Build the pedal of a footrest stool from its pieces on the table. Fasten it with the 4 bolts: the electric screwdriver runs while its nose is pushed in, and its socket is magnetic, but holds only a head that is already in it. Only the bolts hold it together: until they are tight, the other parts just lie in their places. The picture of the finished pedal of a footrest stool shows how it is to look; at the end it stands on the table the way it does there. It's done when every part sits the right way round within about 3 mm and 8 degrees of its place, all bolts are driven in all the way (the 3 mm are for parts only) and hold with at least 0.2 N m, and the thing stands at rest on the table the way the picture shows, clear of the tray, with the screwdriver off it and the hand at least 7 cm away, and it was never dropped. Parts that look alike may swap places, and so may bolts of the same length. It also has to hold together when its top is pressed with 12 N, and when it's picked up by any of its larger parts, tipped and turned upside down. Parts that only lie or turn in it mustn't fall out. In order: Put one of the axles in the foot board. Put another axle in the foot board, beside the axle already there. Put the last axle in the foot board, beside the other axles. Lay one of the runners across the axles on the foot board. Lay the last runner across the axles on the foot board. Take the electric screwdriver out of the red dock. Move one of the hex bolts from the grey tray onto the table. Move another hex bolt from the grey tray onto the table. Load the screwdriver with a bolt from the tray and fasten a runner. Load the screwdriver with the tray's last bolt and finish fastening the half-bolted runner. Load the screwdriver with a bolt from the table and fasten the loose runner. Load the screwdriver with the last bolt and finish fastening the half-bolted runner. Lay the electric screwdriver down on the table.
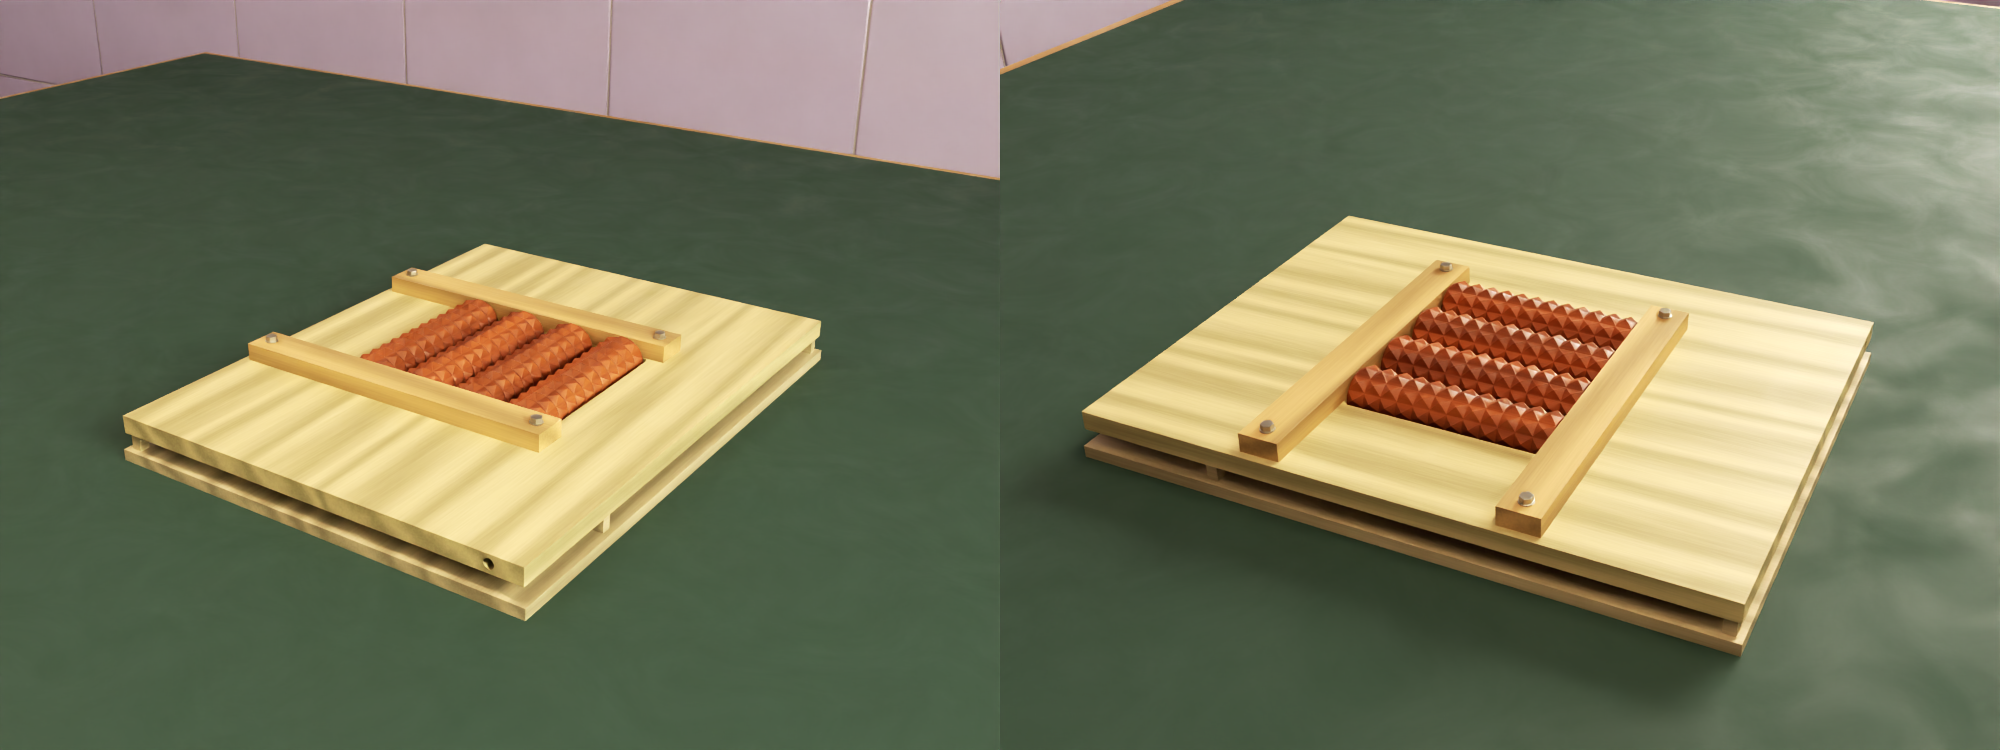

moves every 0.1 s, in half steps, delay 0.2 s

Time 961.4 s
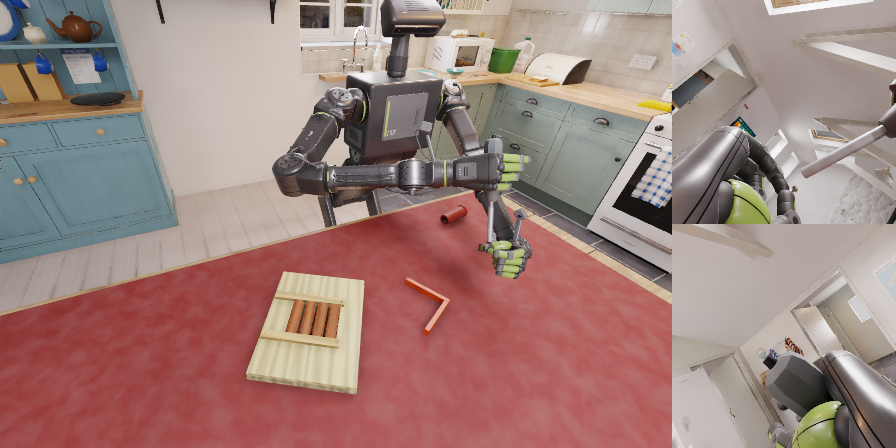C536 R600570406595506530530454416002t515539622i517568624m506543577r490538574l478536571e476593430 L587614382403482482476543587000t520459606i519447608m507456563r490457556l478458551e615604478

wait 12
Lt499492495
hold
hold
hold
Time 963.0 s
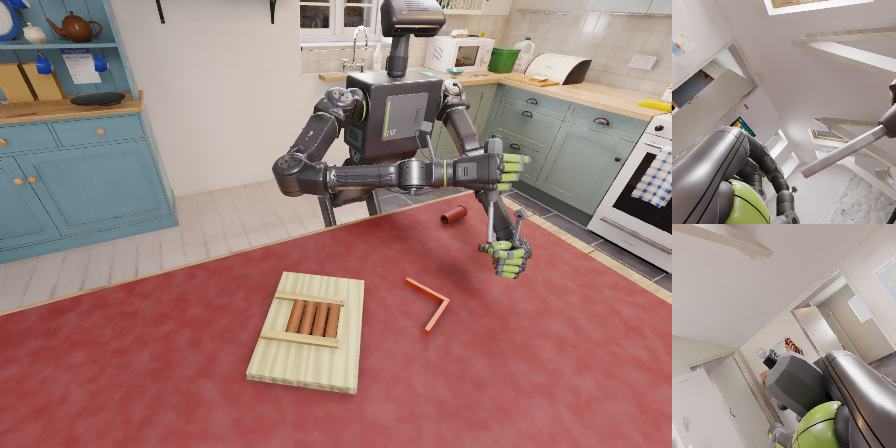C536 R600570406595506530530454416002t515539622i517568624m506543577r490538574l478536571e476593430 L587614382403482482476543587000t519459606i519447608m507456563r490457556l478458551e615604478

L501494506
hold
hold
hold
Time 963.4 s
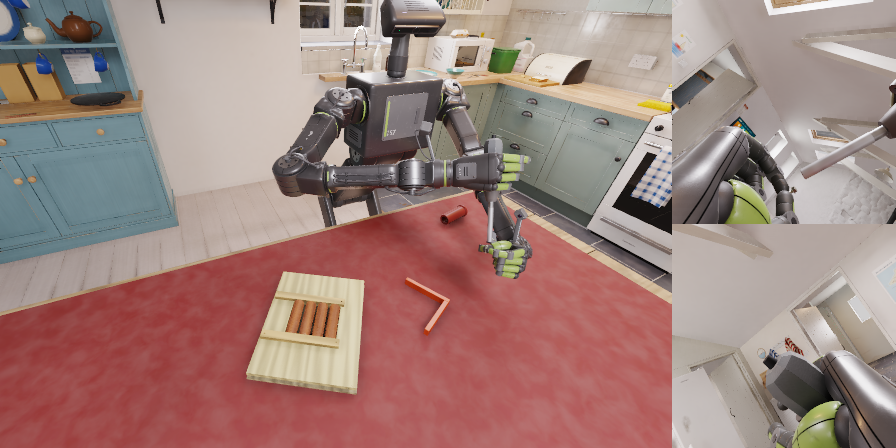C536 R600570406595506530530454416002t515539622i517568624m506543577r490538574l478536571e476593430 L587613382403482482476543587000t519459606i519447608m507456563r490457556l478458551e615604478

Li502507496
hold
hold
hold
Li499507495
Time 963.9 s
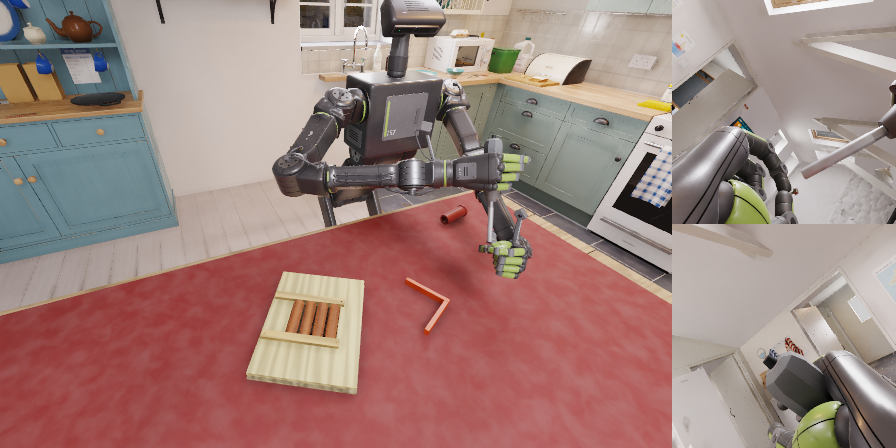C536 R600570406595506530530454416002t515539622i517568624m506543577r490538574l478536571e476593430 L587614382403482482476543587000t518459606i521447608m507456563r490457556l478458551e615604478

L498494508
hold
hold
L501496506
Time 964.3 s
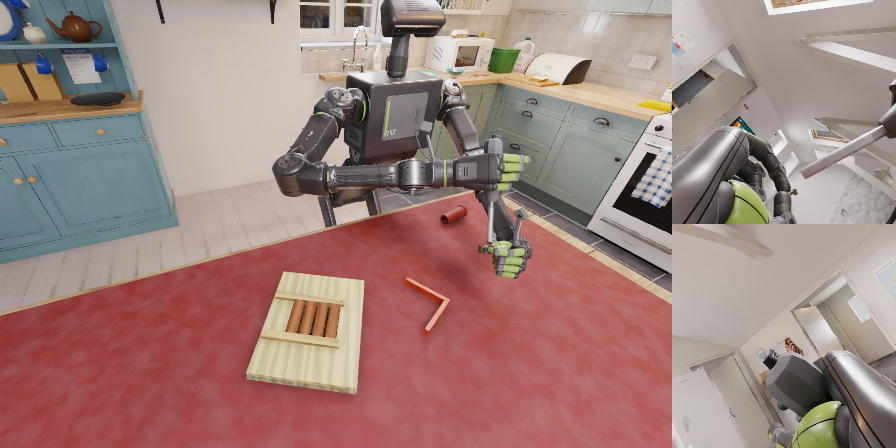C536 R600570406595506530530454416002t515539622i517568624m506543577r490538574l478536571e476593430 L586613382403482482476543587000t517459606i520447608m507456563r490457556l478458551e615604477

Lt503493495
hold
hold
Lt502492496
hold
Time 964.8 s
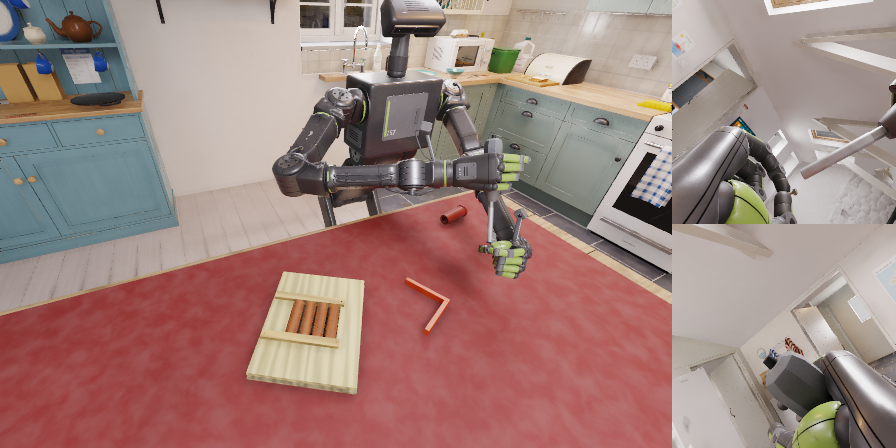C536 R600570406595506530530454416002t515539622i517568624m506543577r490538574l478536571e476593430 L586613382403482482476543587000t517459606i520447608m507456563r490457556l478458551e615603477

hold
hold
Lt502493496
hold
hold
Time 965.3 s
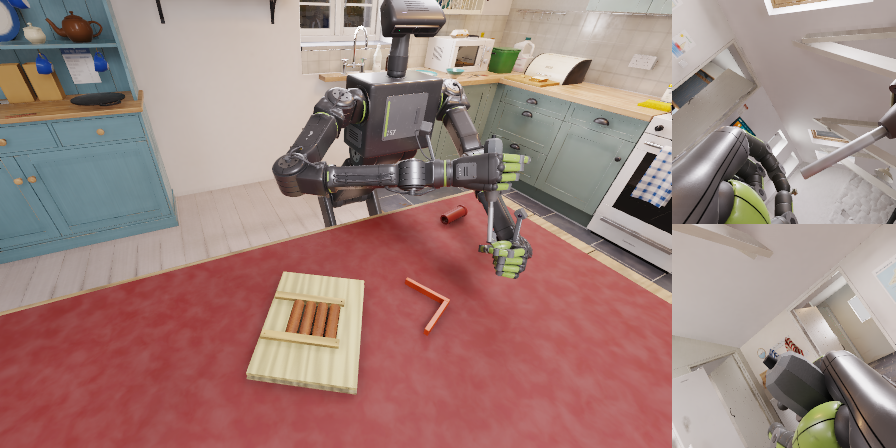C536 R600570406595506530530454416002t515539622i517568624m506543577r490538574l478536571e476593430 L587613382403482482476543587000t518459606i520447608m507456563r490457556l478458551e615603477

hold
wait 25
Li501508494
hold
hold
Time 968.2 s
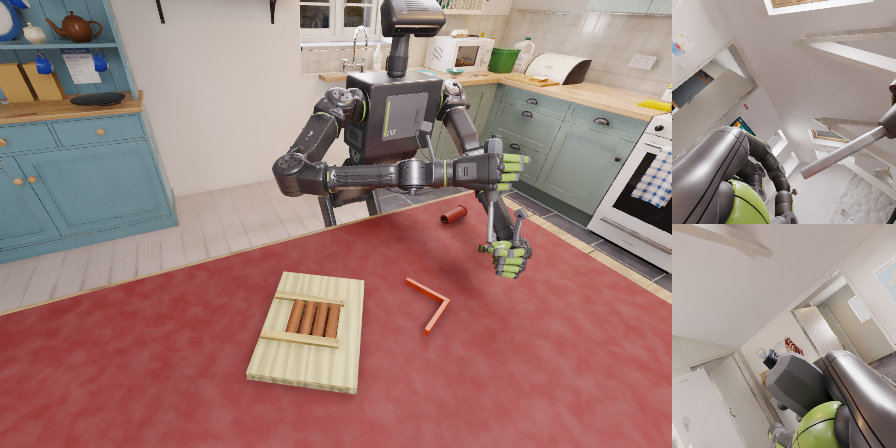C536 R600570406595506530530454416002t515539622i517568624m506543577r490538574l478536571e476593430 L587613382403482482476543587000t518459606i520447608m507456563r490457556l478458551e615603477

Lt502493496
Li498508494
Lt500493496i498505497
Lm500499499
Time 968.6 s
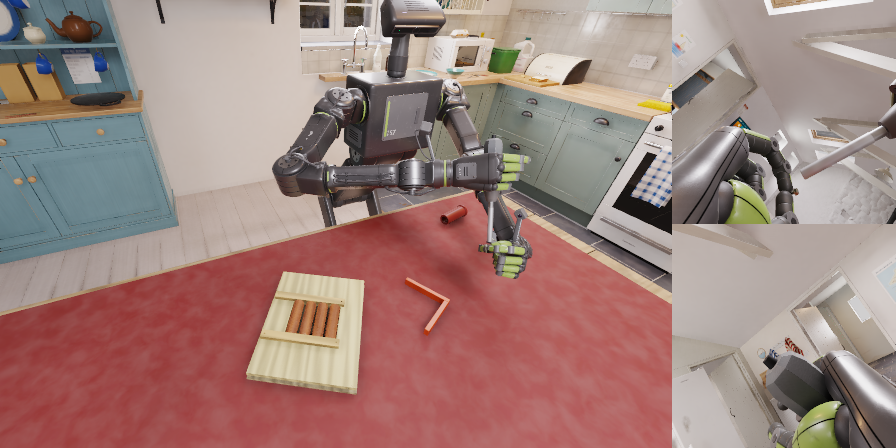C536 R600570406595506530530454416002t515539622i517568624m506543577r490538574l478536571e476593430 L587613382403482482476543587000t519458606i523449606m507456563r490457556l478458551e615603477

hold
hold
hold
hold
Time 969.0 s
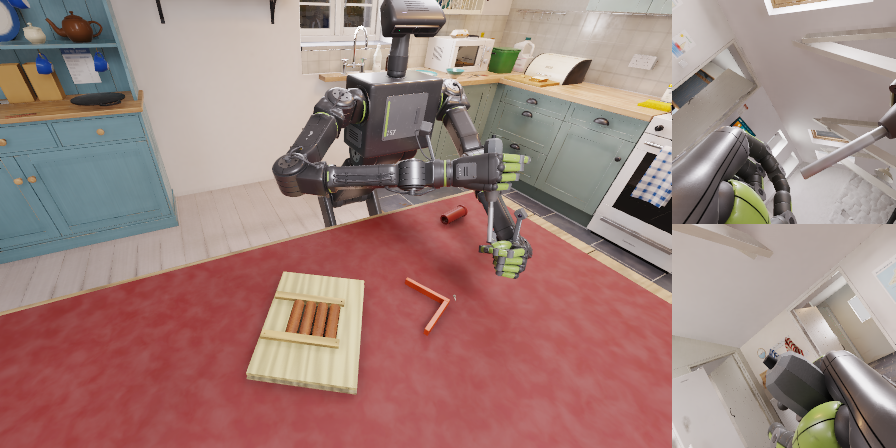C536 R600570406595506530530454416002t515539622i517568624m506543577r490538574l478536571e476593430 L587613382403482482476543587000t517458606i520448607m507455562r490457556l478458551e615603477

hold
hold
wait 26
L498494508
R501498504500500500500 L501496506
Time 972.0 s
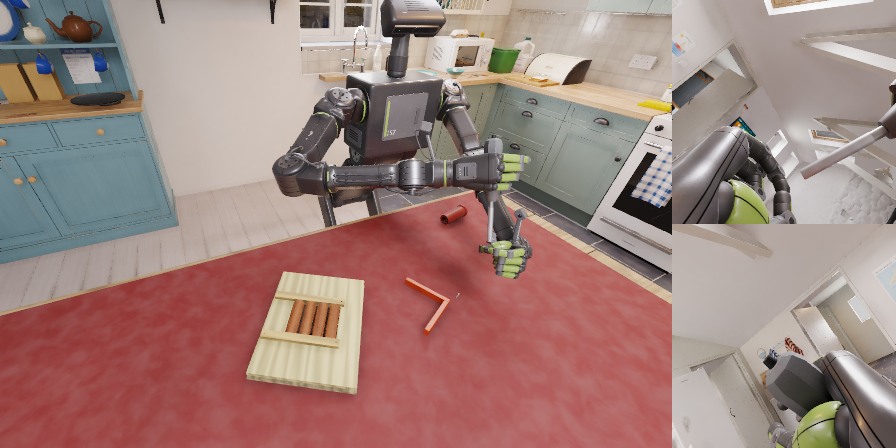C536 R600570406595506530530454416002t515539622i517568624m506543577r490538574l478536571e476593430 L587613382403482482476543587000t517458606i520448607m507455562r490457556l478458551e615603477

L501496506
hold
hold
hold
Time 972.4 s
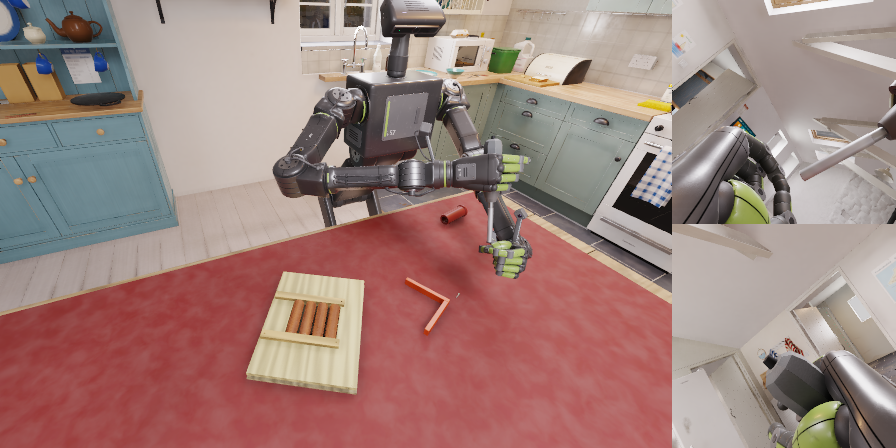C536 R600570406595505530529454416002t515539622i517568624m506543577r490538574l478536571e476593430 L587613382403482482476543587000t517458606i520448607m507455562r490457556l478458551e615603477

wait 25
L501492506
hold
hold
L498496508
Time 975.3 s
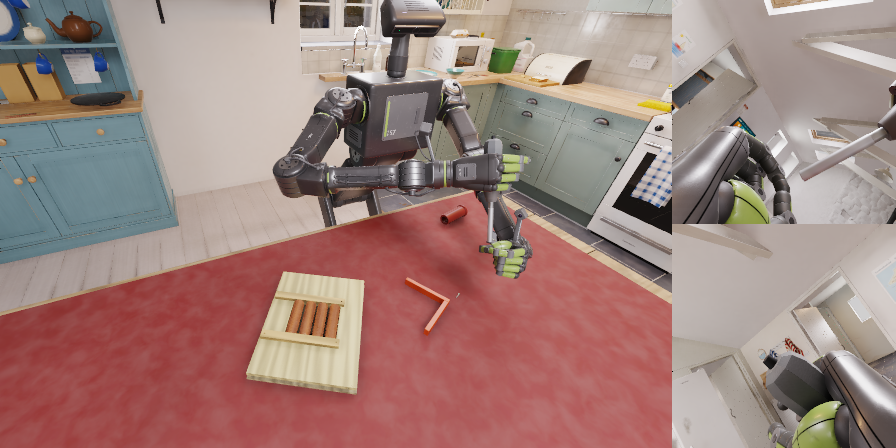C536 R600570406595505530529454416002t515539622i517568624m506543577r490538574l478536571e476593430 L587613382403482482476543587000t517458606i520448607m507455562r490457556l478458551e615603477

hold
hold
L501494506
Le503510505
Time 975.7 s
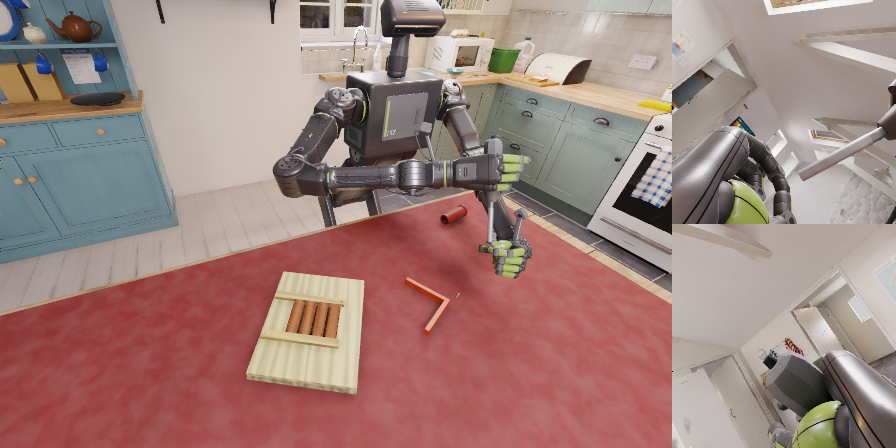C536 R600570406595505530529454416002t515539622i517568624m506543577r490538574l478536571e476593430 L586613382403481482476543587000t517458606i520448607m507455562r490457556l478458551e614602477

hold
hold
hold
hold
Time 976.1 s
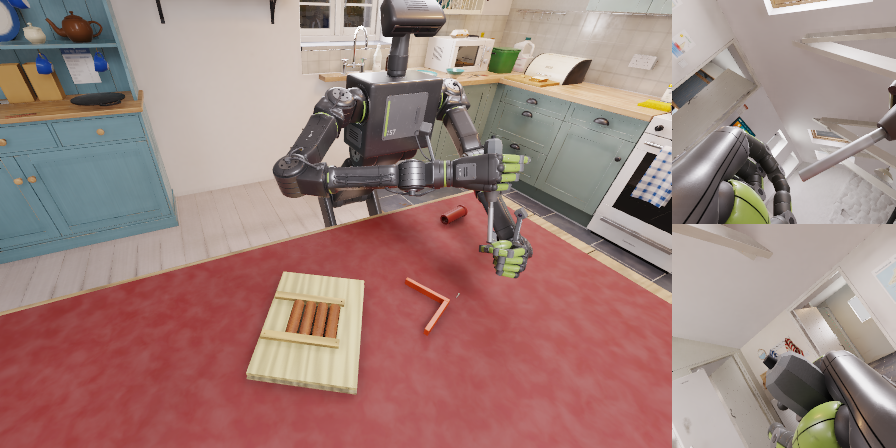C536 R600570406595505530529454416002t515539622i517568624m506543577r490538574l478536571e476593430 L587613382403482482476543587000t517458606i520448607m507455562r490457556l478458551e615603478

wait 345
R485502495502504500500 L506498509499500494500e509510506
R464512485508510502500 L512500511497502485500
R442522474514514501500 L518504512496504477500
R427528467516518499500 L522508513498506471500e527492499
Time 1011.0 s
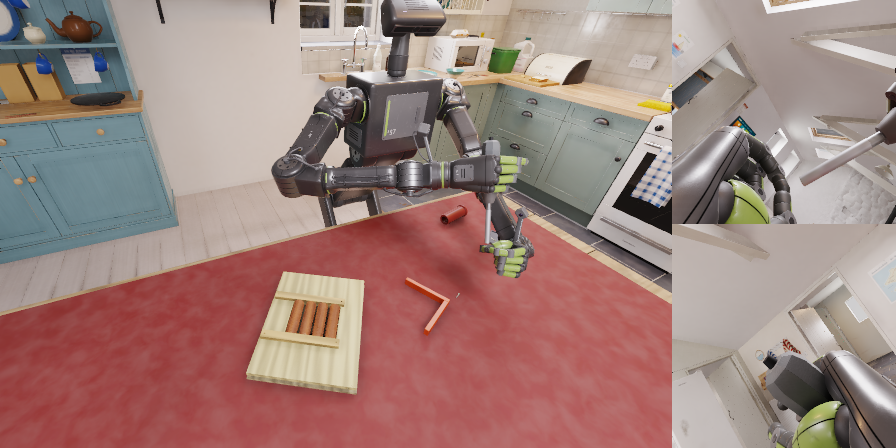C536 R598571405596505528527456415002t515539622i517568624m506543577r490538574l478536571e475594431 L587613383403485482477544587000t517458606i520448607m507455562r490457556l478458551e615604478

R416534459518520500500 L528508514498506469500
R414536459520522500500 L530508514496506467500
R414534460520522500500 L528504514496506467500
R414534462520520500500 L528508514496506467500
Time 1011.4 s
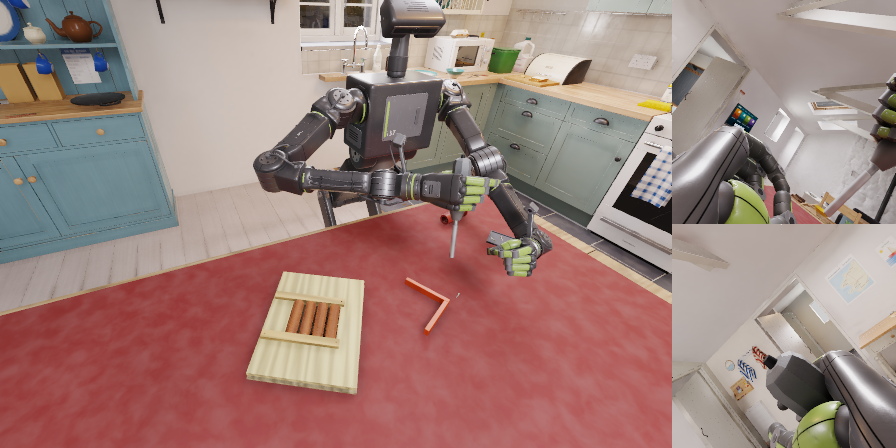C536 R581578396599501515514468406002t515539622i517568624m506543577r490538574l478536571e462594437 L592617384401506487491549587000t517458606i520448607m507455562r490457556l478458551e621603479

R415532465520520500500 L526510513496504467500
R417534465520522500500 L526510513497506465500
R425532467518520500500 L526510515497506465500t501495497i500504498m500501502r500501501l500500501
R433528466516518501500 L524508515496506467500t501499499i500500499m499502506r500502503l501501504
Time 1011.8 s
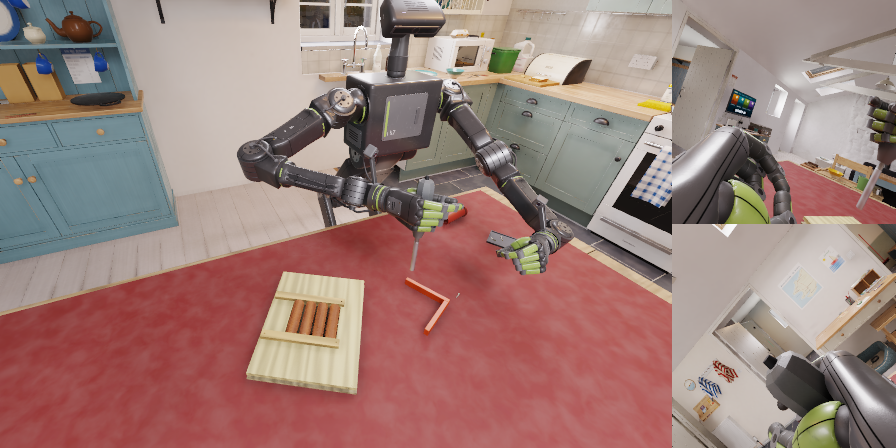C536 R562586386600498498498484401002t515539622i517568624m506543577r490538574l478536571e450591446 L598621386406531490508551586000t517458606i520448607m507455562r490457556l478458551e626599478

R450520474514514501500 L524510513496504467500t501504501i499496501m499501507r500501505l501502506
R467512483510510502500 L524508513496504467500i499495501m499501509r500502508l501502507
R481504492 L524510515496506467500t500504501m500500506
R492500500502502502500 L524510515497506465500t500503500i500498500m500500505
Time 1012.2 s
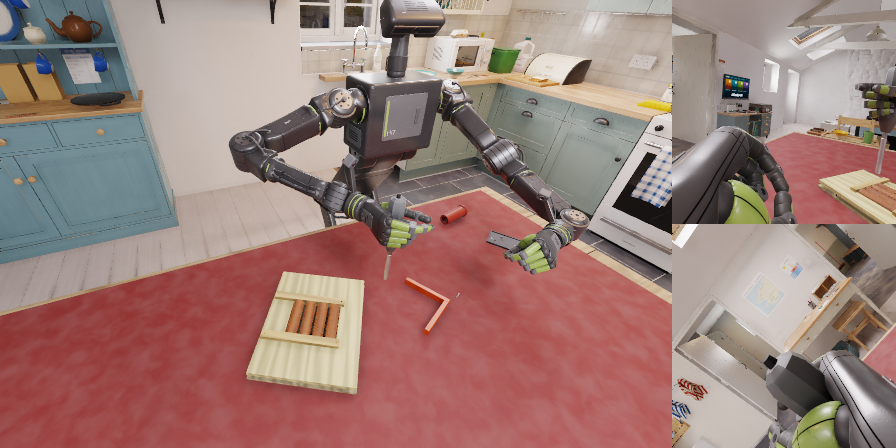C536 R548593379599498486486496401002t515539622i517568624m506543577r490538574l478536571e443587451 L604624388417555493525549584000t517460606i519446607m506456568r490459560l479460556e633598481

L524512513497506465500t500504500i500498500
L524512513496506467500i500498500r500500501
R502496502 L522510511496506467500
L522512511496504467500e518480504
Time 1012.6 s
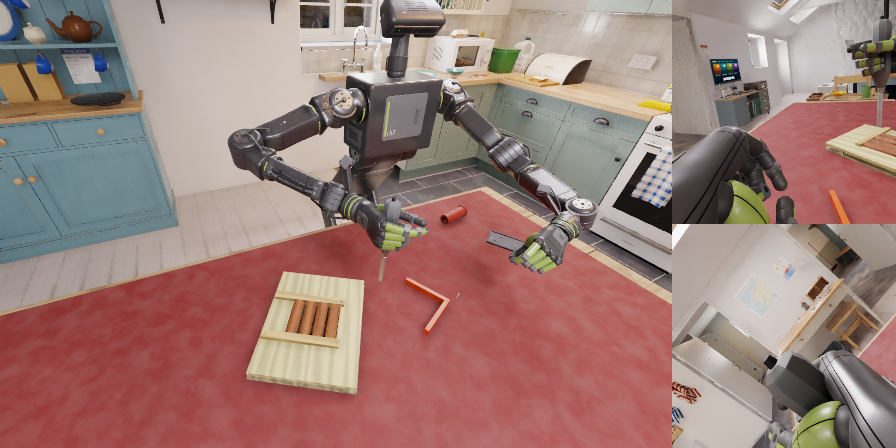C536 R547593378599499484484497401002t515539622i517568624m506543577r490538574l478536571e442586452 L610629390433574495541542581000t518464606i519442608m506457574r490460565l479461559e638598483

L522512511496504467500
L524512511496506467500
L524514513498506467500
L524512513497506465500
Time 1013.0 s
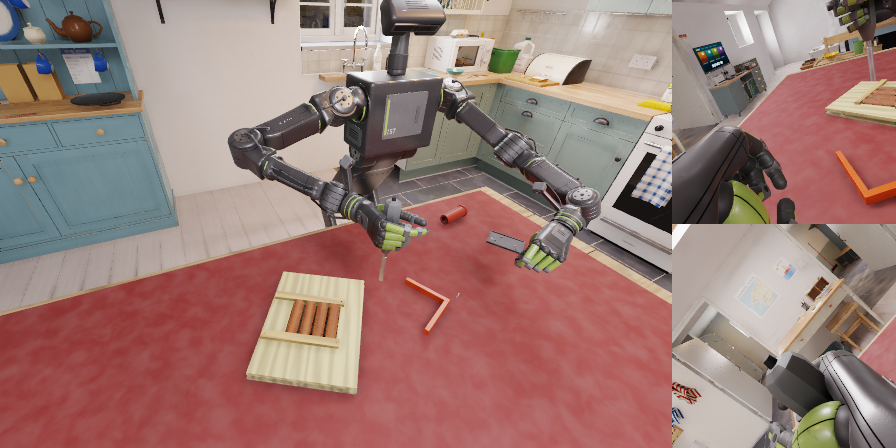C536 R547593378599499484484497401002t515539622i517568624m506543577r490538574l478536571e443585452 L615632391452587495552533579002t518465606i519441608m506457575r490460566l479461559e643594485

L522514514497506465500
L522514514496506467500
L522514513496504467500
L522514513496504467500
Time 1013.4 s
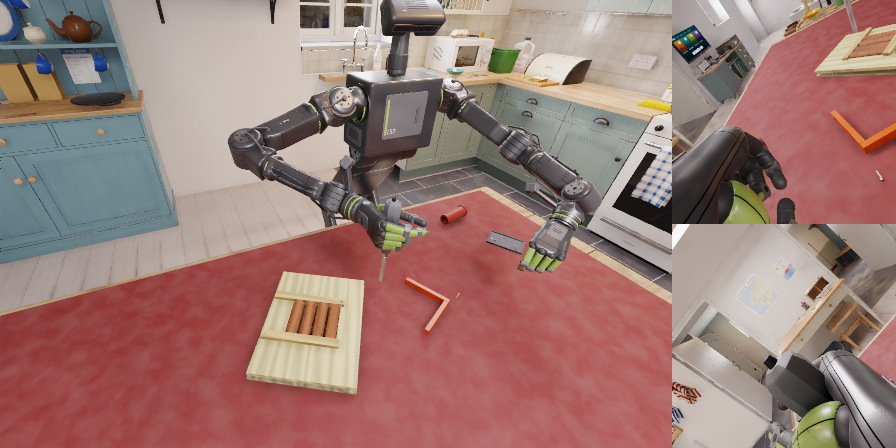C536 R547593378599499484484497401002t515539622i517568624m506543577r490538574l478536571e443585452 L622637394479598495564517575002t518465606i519441608m506457575r490460566l479461559e647593487

L520512510498506469500
L518512510497506473500
L513508509498504479500
L509504508499502485500e506490499
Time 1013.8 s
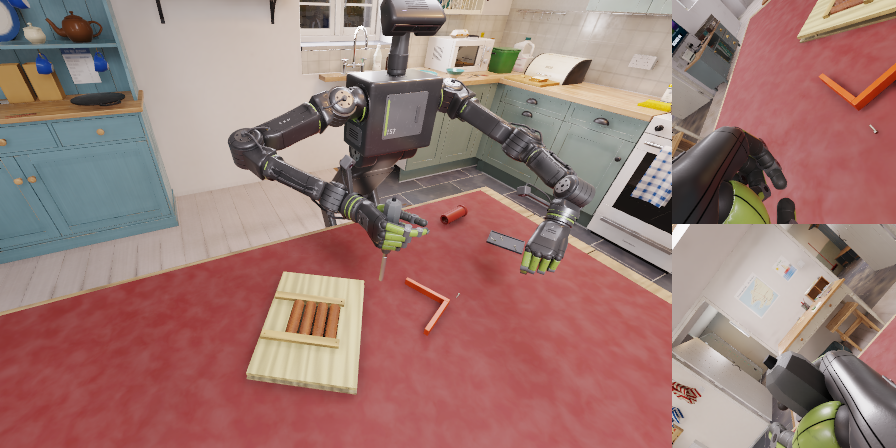C536 R547593378599499484484497401002t515539622i517568624m506543577r490538574l478536571e443585452 L628640395503600493569503572002t518465606i519441608m506457575r490460566l479461559e650591489

L505500505
hold
L500496502500500500500
hold
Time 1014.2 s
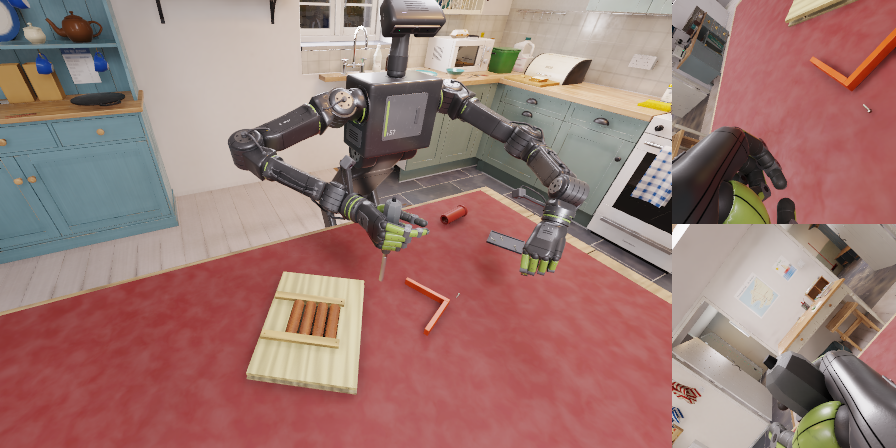C536 R547593378599499484484497401002t515539622i517568624m506543577r490538574l478536571e443586452 L629642396512599492570497571002t518465606i519441608m506457575r490460566l479461559e652589490

L501498504
L501498504
hold
hold
hold
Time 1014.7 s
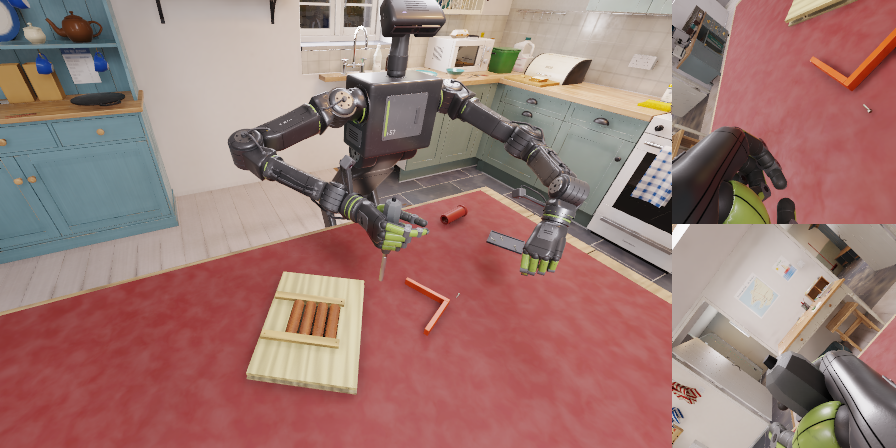C536 R547593378599499484484497401002t515539622i517568624m506543577r490538574l478536571e443586452 L629641396512599492570497571002t518465606i519441608m506457575r490460566l479461559e652589490

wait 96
R504498511498500498500 L504500511500504500500
R514504531496502491500 L515506529500512500500
R524510554493502484500 L525512548502520502500
R532512576490504478500 L533516562504526503500
R536514587489504473500 L537518571505530503500
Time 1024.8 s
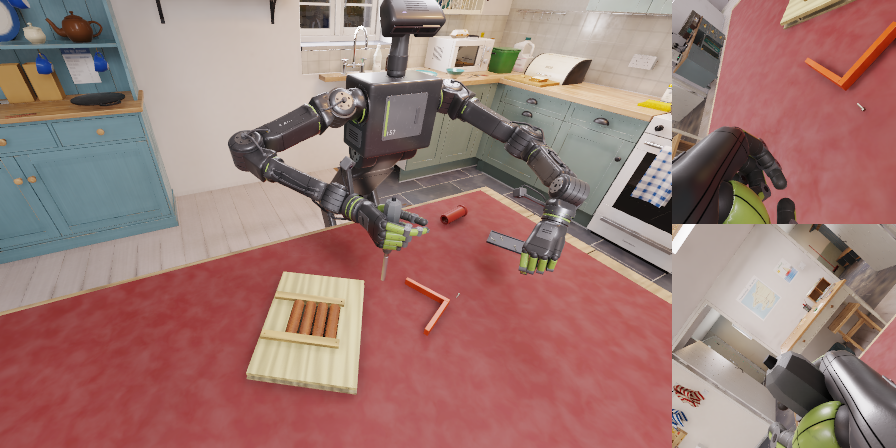C536 R547594379599497484483497401002t515539622i517568624m506543577r490538574l478536571e443588452 L630642397512599492572497570002t518465606i519441608m506457575r490460566l479461559e654590491

R539516589487504471500 L536522574505534503500
R541516592488504469500 L536522574505536503500
R541516592488504469500 L539522573505534503500
R541516592485504471500 L540520573507534504500
